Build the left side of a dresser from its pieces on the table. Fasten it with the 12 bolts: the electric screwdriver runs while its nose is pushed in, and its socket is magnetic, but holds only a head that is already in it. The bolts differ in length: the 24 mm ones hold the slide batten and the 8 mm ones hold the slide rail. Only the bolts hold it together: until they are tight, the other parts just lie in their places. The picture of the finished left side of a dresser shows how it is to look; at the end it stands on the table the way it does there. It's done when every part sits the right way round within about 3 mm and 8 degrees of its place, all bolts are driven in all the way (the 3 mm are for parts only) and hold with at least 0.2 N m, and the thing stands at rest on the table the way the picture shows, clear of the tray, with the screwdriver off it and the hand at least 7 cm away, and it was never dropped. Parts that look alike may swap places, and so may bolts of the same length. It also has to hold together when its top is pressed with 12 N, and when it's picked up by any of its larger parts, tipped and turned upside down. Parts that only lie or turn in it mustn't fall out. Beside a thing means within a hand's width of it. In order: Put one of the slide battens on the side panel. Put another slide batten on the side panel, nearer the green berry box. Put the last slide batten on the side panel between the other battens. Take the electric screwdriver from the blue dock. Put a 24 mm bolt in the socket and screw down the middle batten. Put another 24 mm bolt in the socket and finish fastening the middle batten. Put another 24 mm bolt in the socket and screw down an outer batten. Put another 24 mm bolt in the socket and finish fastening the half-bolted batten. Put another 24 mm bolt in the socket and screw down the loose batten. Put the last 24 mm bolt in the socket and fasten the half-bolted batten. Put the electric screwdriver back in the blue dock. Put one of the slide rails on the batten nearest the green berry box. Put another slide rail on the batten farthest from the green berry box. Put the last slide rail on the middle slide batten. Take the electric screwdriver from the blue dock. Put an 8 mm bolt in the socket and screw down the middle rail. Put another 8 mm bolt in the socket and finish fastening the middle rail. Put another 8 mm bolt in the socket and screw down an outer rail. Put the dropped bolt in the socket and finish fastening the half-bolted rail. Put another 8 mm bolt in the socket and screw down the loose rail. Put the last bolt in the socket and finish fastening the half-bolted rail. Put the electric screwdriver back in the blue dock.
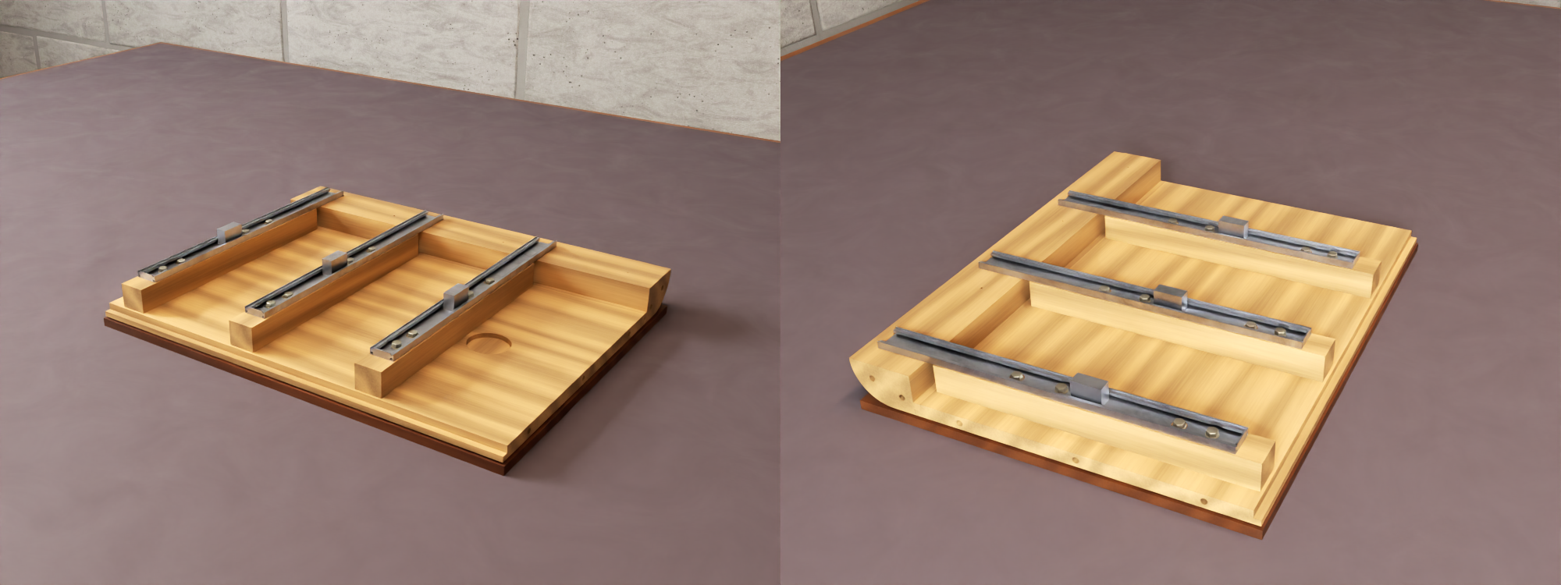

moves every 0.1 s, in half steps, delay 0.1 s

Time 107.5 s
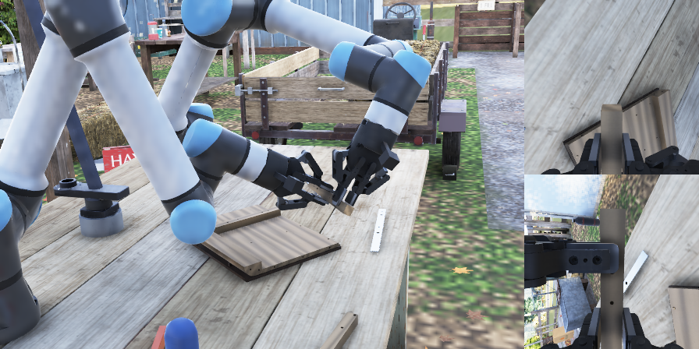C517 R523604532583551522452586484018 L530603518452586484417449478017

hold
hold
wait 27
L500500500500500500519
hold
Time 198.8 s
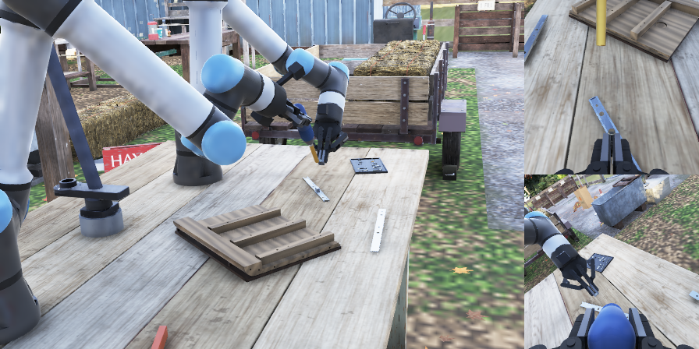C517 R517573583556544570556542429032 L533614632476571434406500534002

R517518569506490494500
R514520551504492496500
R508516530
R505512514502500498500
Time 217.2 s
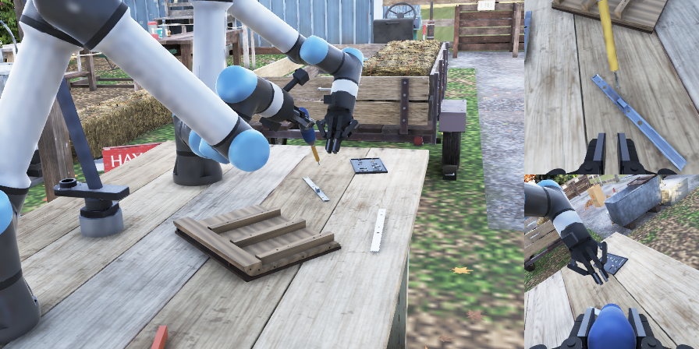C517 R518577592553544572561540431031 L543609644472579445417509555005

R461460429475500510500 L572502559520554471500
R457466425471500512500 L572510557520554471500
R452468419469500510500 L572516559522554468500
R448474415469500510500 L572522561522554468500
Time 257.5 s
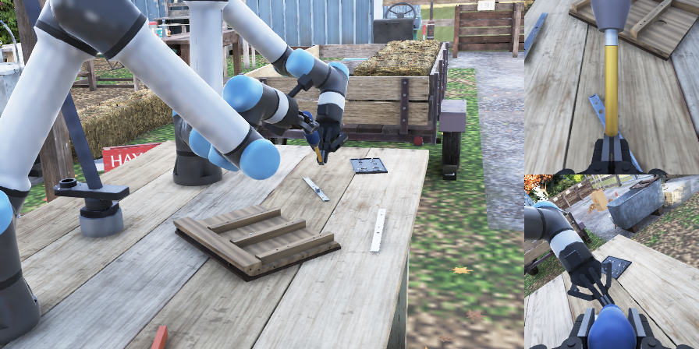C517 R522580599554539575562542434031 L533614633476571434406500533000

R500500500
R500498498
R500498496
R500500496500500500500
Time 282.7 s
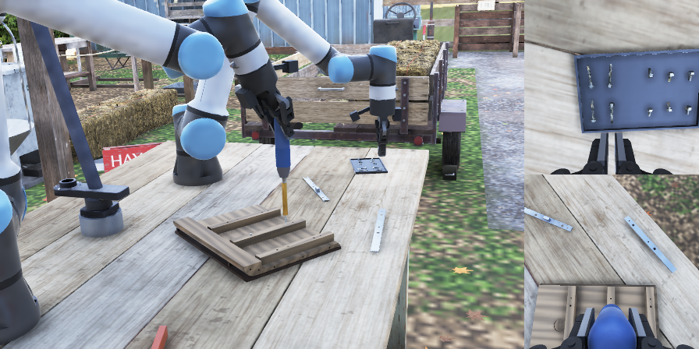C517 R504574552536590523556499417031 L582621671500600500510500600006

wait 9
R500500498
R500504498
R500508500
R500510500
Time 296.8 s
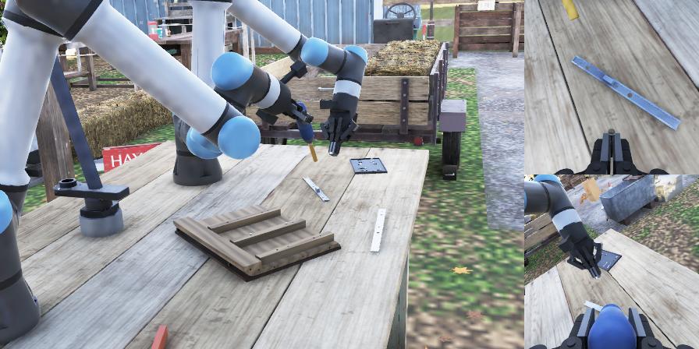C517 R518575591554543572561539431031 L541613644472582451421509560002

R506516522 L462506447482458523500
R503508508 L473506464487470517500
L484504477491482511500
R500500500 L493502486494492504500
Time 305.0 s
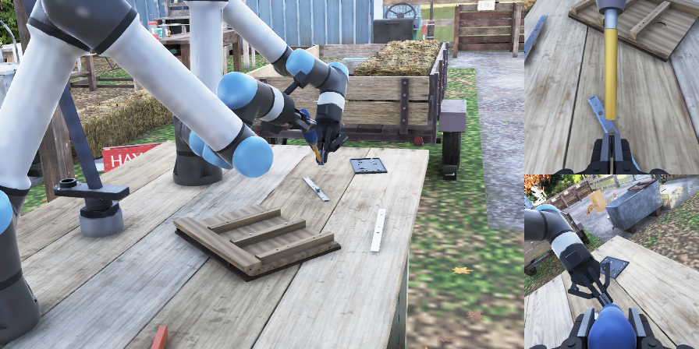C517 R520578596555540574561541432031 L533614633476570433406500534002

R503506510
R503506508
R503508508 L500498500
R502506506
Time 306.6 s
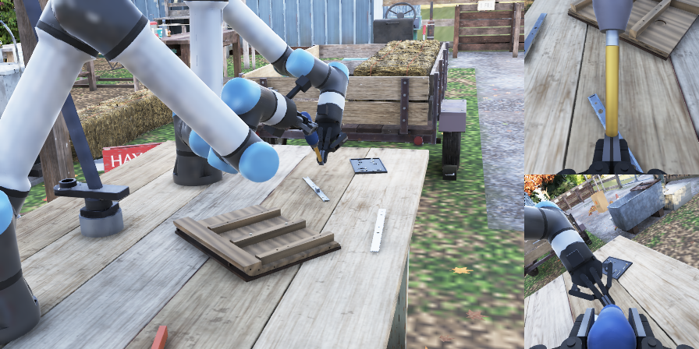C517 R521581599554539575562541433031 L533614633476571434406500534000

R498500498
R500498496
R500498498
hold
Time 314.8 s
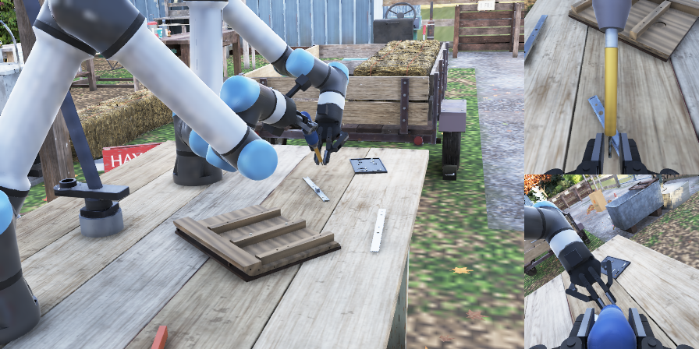C517 R521580598555539574561541433031 L533614633476571433406500534014

R496494496 L513484519504490504500
R493488488500500500500 L520482527508482505500
R484480477494500502500 L528482530513470507500
R470472468488500505500 L536486532517460511500
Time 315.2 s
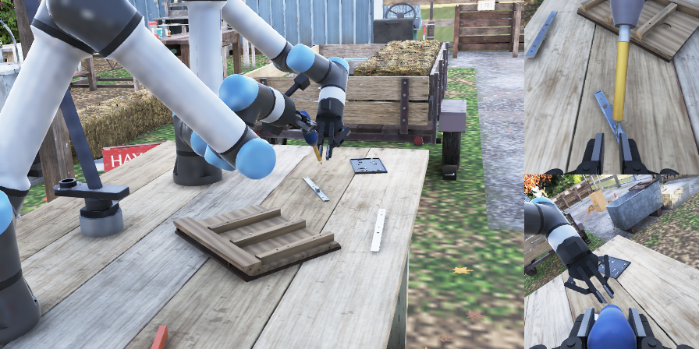C517 R520579597555540574561541432031 L537611637481573434403496524014

R455462459480500507500 L540490533521452515500
R443458452473500510500 L542494533523446516494
R428458445469500510500 L544498531525442516500
R418466442465500512500 L544502531525442516500
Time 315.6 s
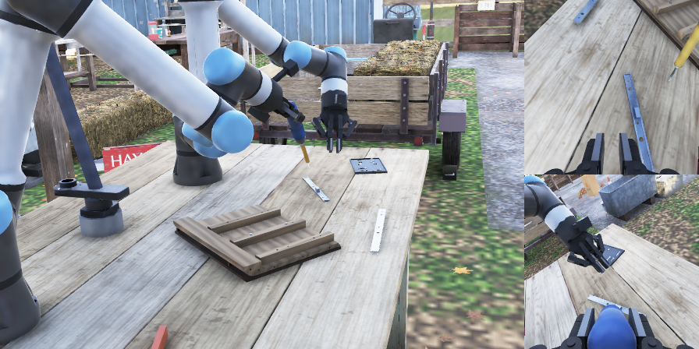C517 R511572589552552567560534427031 L544609644493580441402485491009

R416470440463500515500 L546504533525442516500
R417474438463500515500 L549506535527442514500
R419484435463500515500 L546510533527444514500
R419492435463500515500 L544516531525444514500
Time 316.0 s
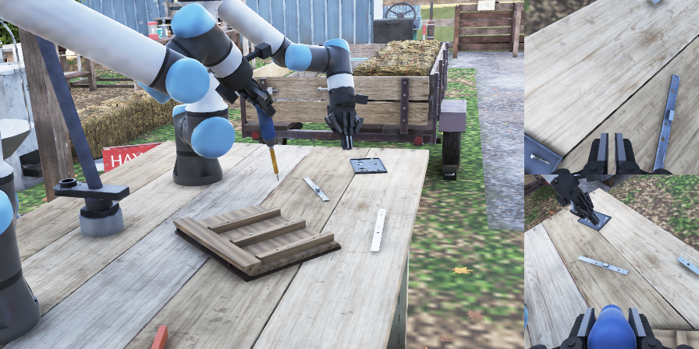C517 R493566576546573551557520420031 L555610651505590457418479447006

R424502441465500512500 L544520531525442514500
R432512449469500510500 L544524531527442516500
R449520459475500510500 L544528533527442516500
R468522476482500507500 L542530533525446514500
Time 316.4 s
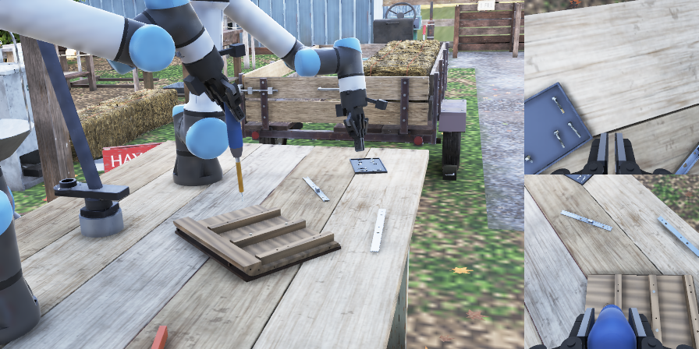C517 R476566563539587530556504417031 L565614658507597477450484415006

R485520489 L538530529523452512500
R494514496 L532526524519458511500
R500508500 L523520516515470509500
R500502500 L515512509510482505500
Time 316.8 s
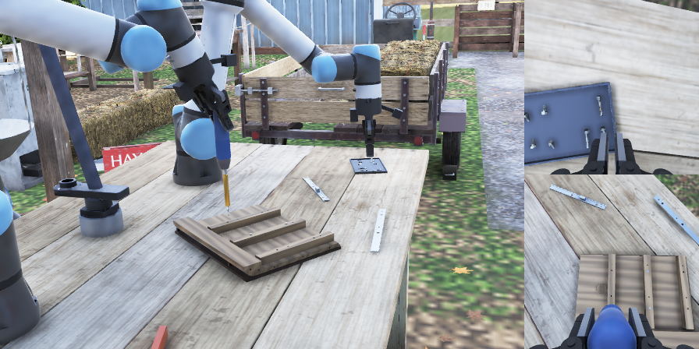C517 R472571559536590524556499417031 L574620665501600497489497401006

hold
L502502502502498500500
hold
L500500500
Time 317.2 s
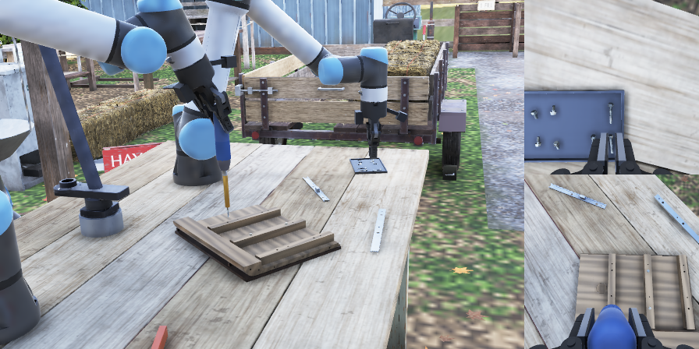C517 R472571559536590524556500417031 L575621665500600500494500400006

hold
hold
hold
hold
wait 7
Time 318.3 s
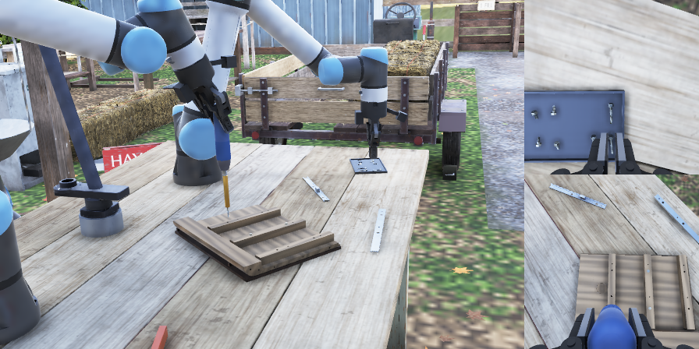C517 R472571559536590524556500417031 L575621665500600500494500400006

hold
hold
hold
hold
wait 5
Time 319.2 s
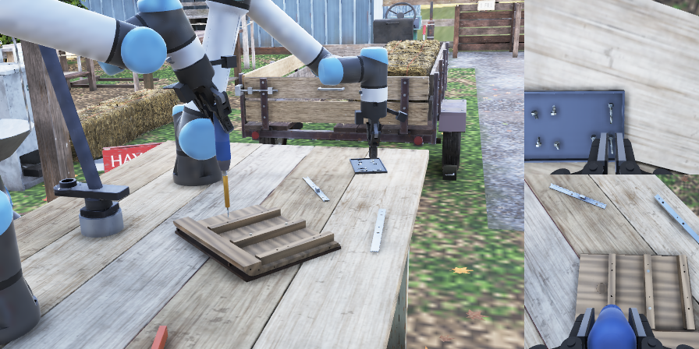C517 R472571559536590524556500417031 L575621665500600500494500400006

hold
hold
hold
hold
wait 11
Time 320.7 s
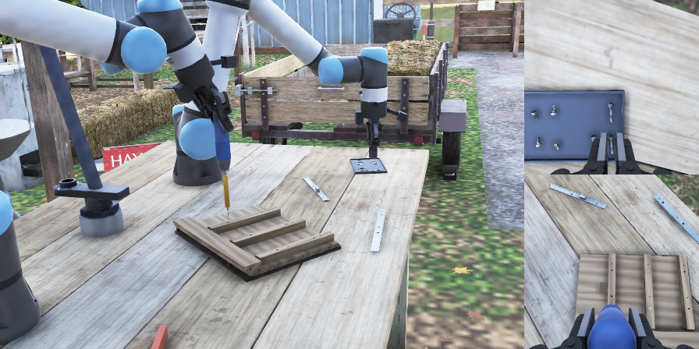C517 R472571559536590524556500417031 L575621665500600500494500400006

hold
hold
hold
hold
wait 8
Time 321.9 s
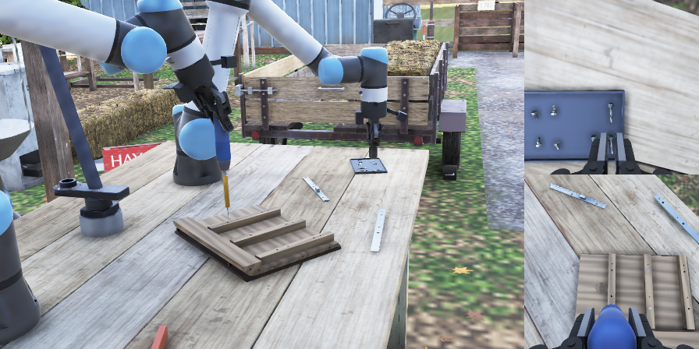C517 R472571559536590524556500417031 L575621665500600500494500400006

hold
hold
hold
hold
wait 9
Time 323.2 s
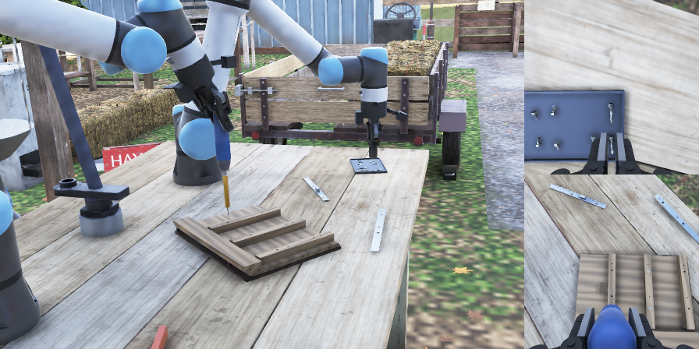C517 R472571559536590524556500417031 L575621665500600500494500400006

hold
hold
hold
hold
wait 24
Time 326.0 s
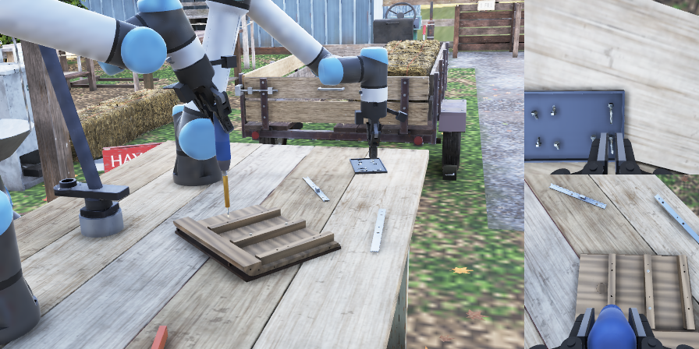C517 R472571559536590524556500417031 L575621665500600500494500400006

hold
hold
hold
hold
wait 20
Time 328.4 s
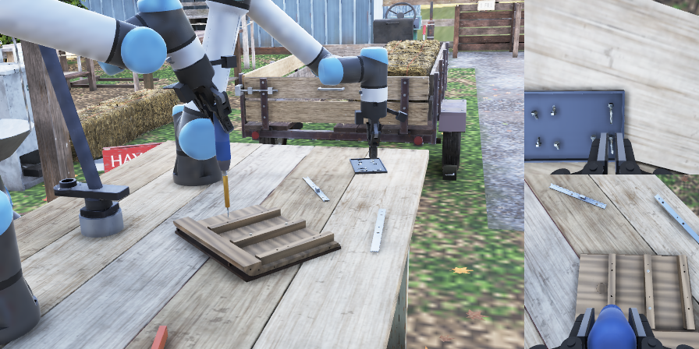C517 R472571559536590524556500417031 L575621665500600500494500400006

hold
hold
hold
hold
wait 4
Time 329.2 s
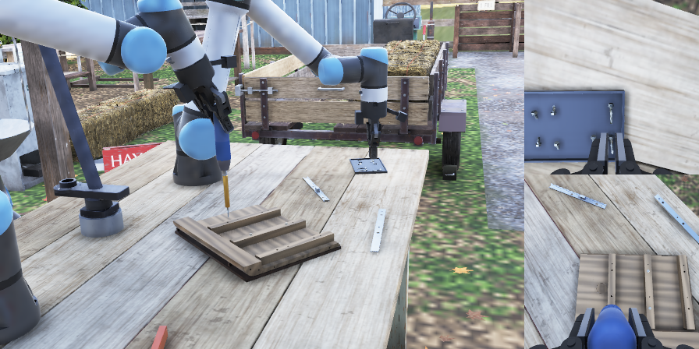C517 R472571559536590524556500417031 L575621665500600500494500400006

hold
hold
hold
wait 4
R498504498
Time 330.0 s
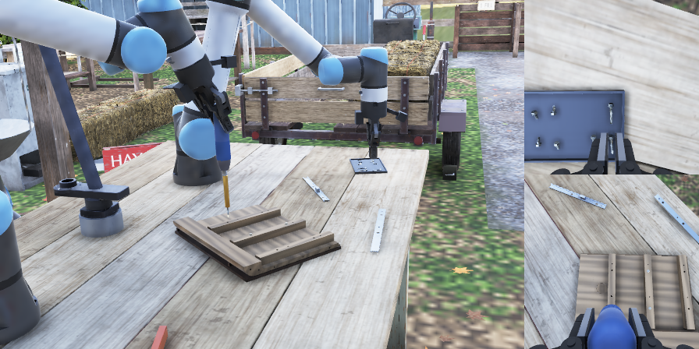C517 R472571559536590524556500417031 L575621665500600500494500400006

R496508496
R498510498
R500508500
R500508500498500502500
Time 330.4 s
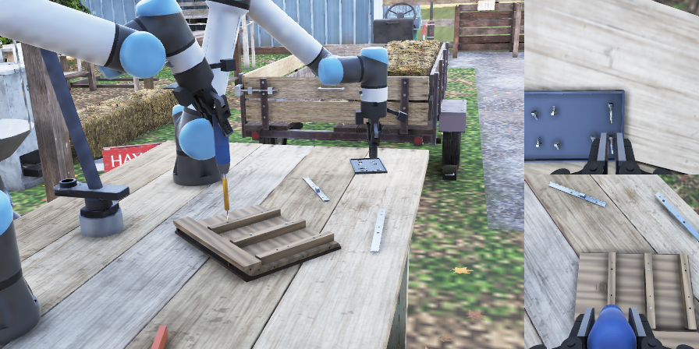C517 R471573559536590524556500417031 L575621665500600500494500400006

R498506500
R498504500500500500500
hold
hold
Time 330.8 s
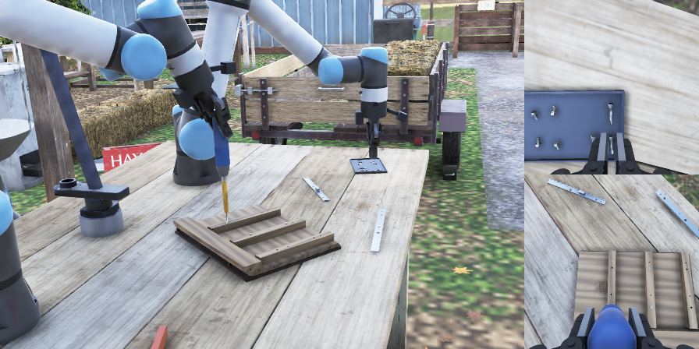C517 R471574559535591523556499417031 L575621665500600500494500400006

hold
hold
hold
hold
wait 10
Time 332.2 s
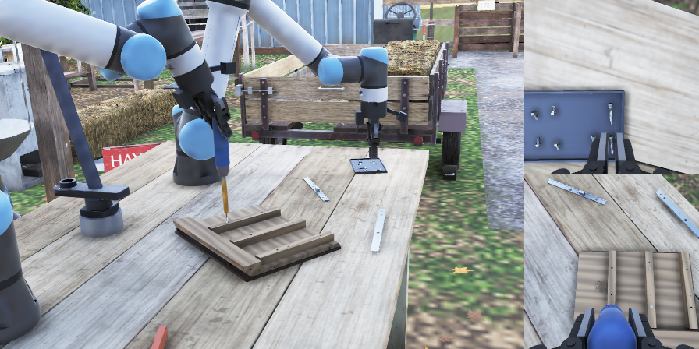C517 R471574559535591523556499417031 L575621665500600500494500400006

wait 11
R502498500
R502496500
R502494500
hold
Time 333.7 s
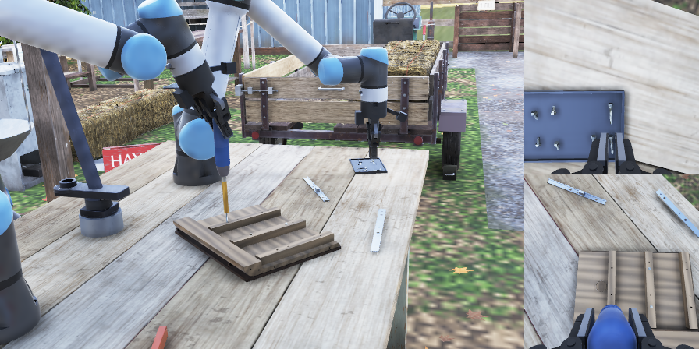C517 R471574559535591523556500417031 L575621665500600500494500400006

hold
R500498502
R500500502
R500502500
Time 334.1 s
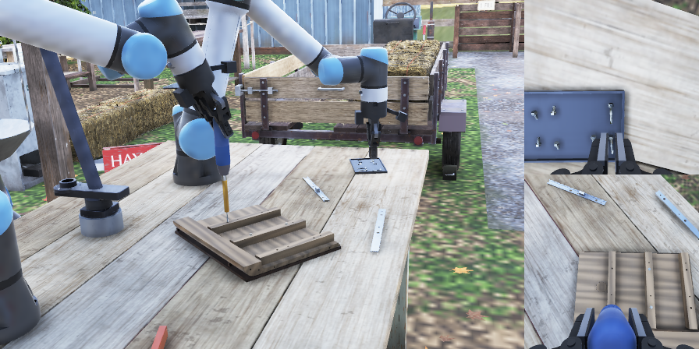C517 R471574559535591523556499417031 L575621665500600500494500400006

hold
R500502498
R500502500
R500502500
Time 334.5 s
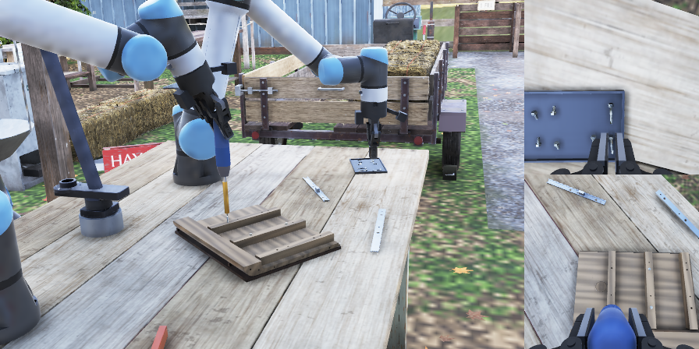C517 R471575559535591523556499417031 L575621665500600500494500400006

hold
hold
hold
hold
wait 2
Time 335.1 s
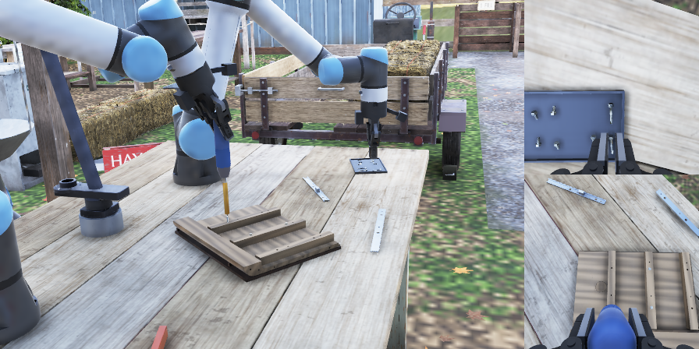C517 R471575559535591523556499417031 L575621665500600500494500400006

hold
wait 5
R500500500
R500504500
R500506500
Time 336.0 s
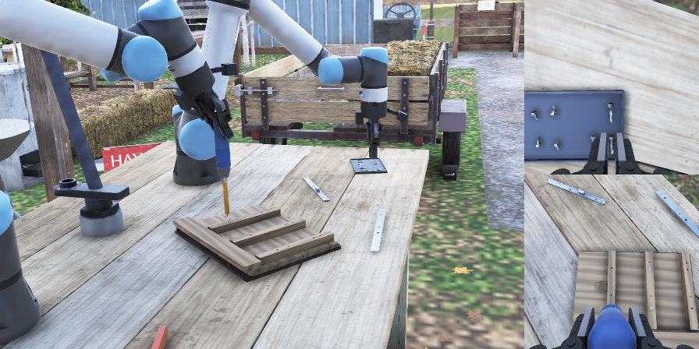C517 R471575559535591523556499417031 L575621665500600500494500400006

R498506500
R498506500
R500508500
R500508500
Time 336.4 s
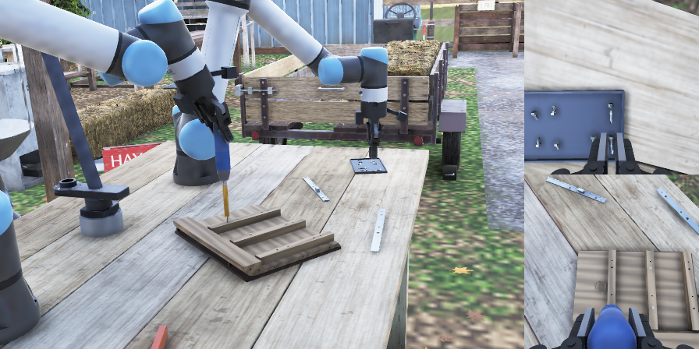C517 R471577559535591523556499417031 L575621665500600500494500400006

R500508500
R500506500
R500508500
R500510500
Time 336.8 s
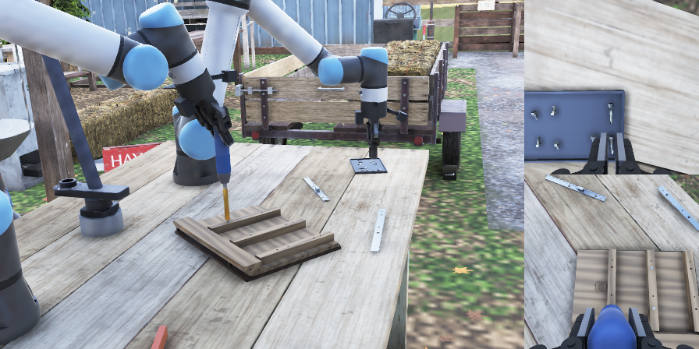C517 R471578559535591523556500417031 L575621665500600500494500400006

hold
hold
hold
R500508500
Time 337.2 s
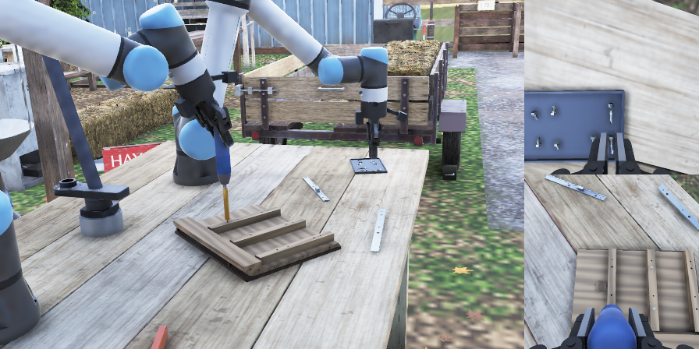C517 R471579559535591523556500417031 L575621665500600500494500400006

hold
hold
hold
hold
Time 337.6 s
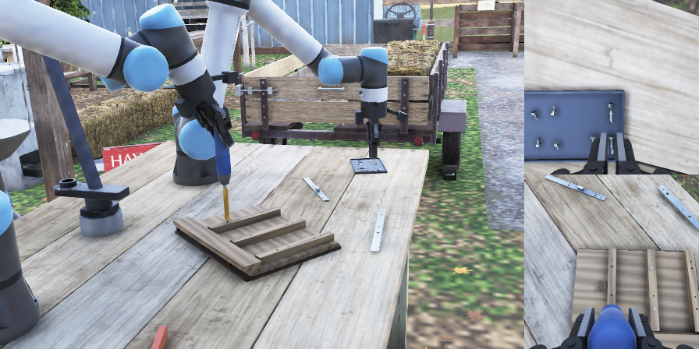C517 R471579559535591523556500417031 L575621665500600500494500400006

hold
hold
R500508500
hold
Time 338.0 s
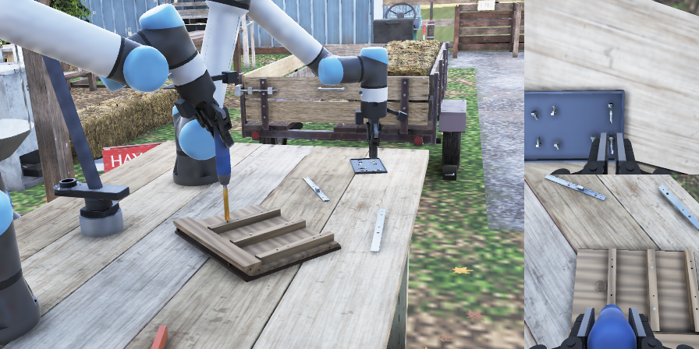C517 R471579559535591523556500417031 L575621665500600500494500400006

hold
hold
R500508500
hold
